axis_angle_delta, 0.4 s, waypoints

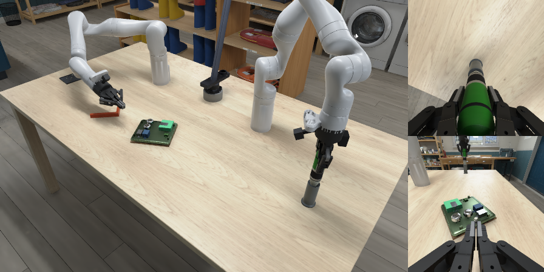R 448 -161 103, -1 96 -27, 100 0 0, 2. L 328 695 182, 1 0 -100, -87 -50 0, 40. Camera 1103 897 831, -60 -52 -61, -66 75 0

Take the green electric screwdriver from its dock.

right position: 0.0 0.0 0.0; gripper: 0.0
left position: 0.0 0.1 7.7; gripper: 3.0
